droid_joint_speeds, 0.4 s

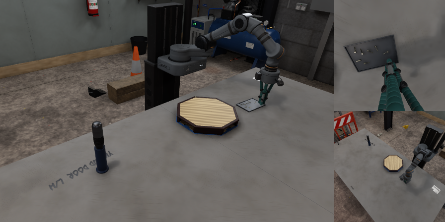R joints -51 48 48 78 -17 64 141, 604 141 26, 0 0 -100, -41 91 0, 6. Torso joints 644. Base. Camera 1182 -1118 715, -63 58 -52, 66 75 4

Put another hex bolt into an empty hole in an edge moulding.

[0.01, -0.02, -0.03, -0.01, -0.02, 0.05, -0.01, 0.96, 0.000, 0.000, 0.000, 0.000]
